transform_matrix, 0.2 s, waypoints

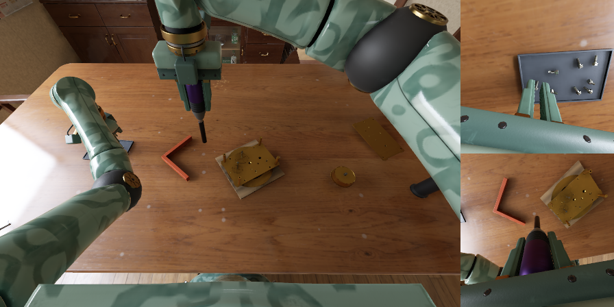R 484 72 271, -1 0 -100, -2 -100 0, 34. L 548 399 37, 0 0 -100, 39 92 0, 10. Base. Head 0 55. Camera 167 0 533, 57 0 -82, 0 -100 0
right matrix: 1.000 -0.016 -0.012 0.484 -0.015 -1.000 0.001 0.072 -0.012 -0.001 -1.000 0.271; gripper: 0.034
left matrix: -0.922 0.388 -0.003 0.548 0.388 0.922 0.002 0.399 0.003 0.000 -1.000 0.037; gripper: 0.010
base: 0.000 0.000 0.000
head: -0.001 0.960

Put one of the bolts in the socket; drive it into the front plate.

right matrix: 1.000 -0.016 -0.011 0.484 -0.016 -1.000 0.001 0.072 -0.011 -0.001 -1.000 0.272; gripper: 0.000
left matrix: -0.921 0.389 -0.002 0.548 0.389 0.921 0.002 0.399 0.003 0.001 -1.000 0.038
